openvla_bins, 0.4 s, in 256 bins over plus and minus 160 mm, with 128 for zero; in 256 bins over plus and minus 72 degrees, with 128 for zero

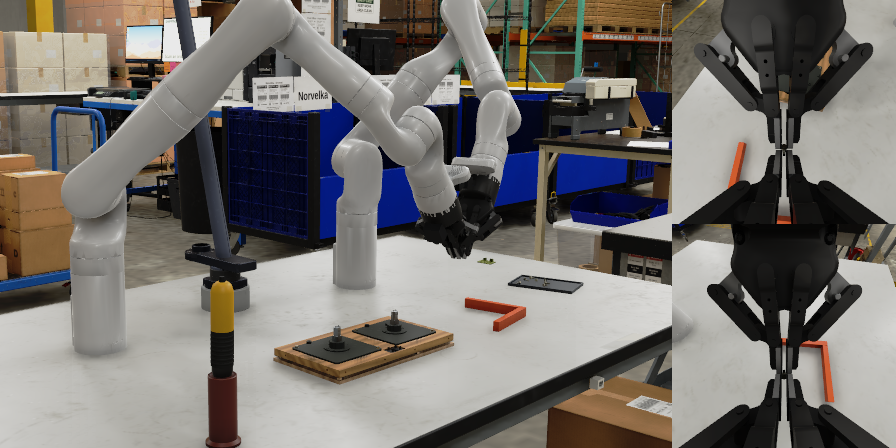R 229 45 1778, 32 63 71, 87 10 -48, 5. L 252 42 1818, -30 88 -36, -87 -10 49, 4. Camera 1275, 1 -98 -18

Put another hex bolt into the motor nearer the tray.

125 122 122 128 128 128 0 133 122 135 128 128 128 27
